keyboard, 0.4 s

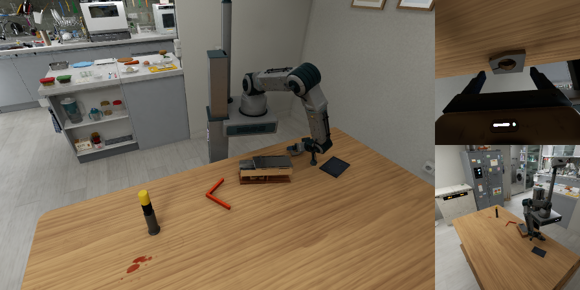R 441 765 1017, -16 63 76, -98 -1 -20, 99. Base. Camera 811, -1 59 81, 100 2 0

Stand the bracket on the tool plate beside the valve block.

> d1 f19
